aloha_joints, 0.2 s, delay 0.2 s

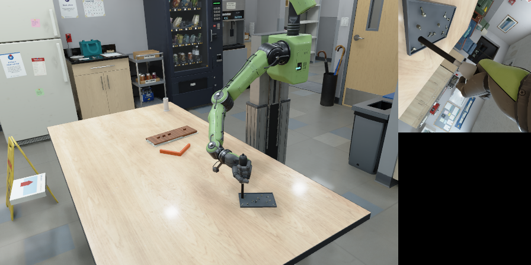R joints -10 55 54 45 -36, 474 -611 146, 87 -50 -7, 49 87 -5, 0, tips 35 63 103, 20 36 70, 6 35 69, -9 32 64. Torso joints 739. Base. Camera 1282 -1210 778, -82 42 -40, 47 88 -4
[-0.172, 0.958, 0.937, 0.786, -0.626, 0.00, 0.035, 0.063, 0.103, 0.020, 0.036, 0.070, 0.006, 0.035, 0.069, -0.009, 0.032, 0.064, 0.739, 0.000, 0.000, 0.000]

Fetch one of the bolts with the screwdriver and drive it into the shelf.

[-0.246, 0.968, 0.976, 0.874, -0.638, 0.00, 0.034, 0.065, 0.102, 0.021, 0.044, 0.058, 0.006, 0.045, 0.056, -0.011, 0.044, 0.053, 0.741, 0.000, 0.000, 0.000]
